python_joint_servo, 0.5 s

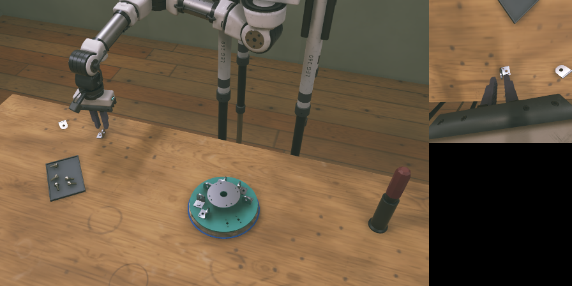R joints 99 102 -99 96 -79 80 -16, 568 -419 51, 0 0 -100, 19 -98 0, 16. Torso joints 545. Base. Camera 1332 214 869, -68 -23 -70, -31 95 -1
arm.servo_j([1.733, 1.774, -1.733, 1.682, -1.381, 1.391, -0.278])
arm.gripper.move(0.016)
torso.move(0.545)
base.move(0.000, 0.000, 0.000)

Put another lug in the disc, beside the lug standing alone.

arm.servo_j([1.725, 1.744, -1.770, 1.677, -1.419, 1.356, -0.256])
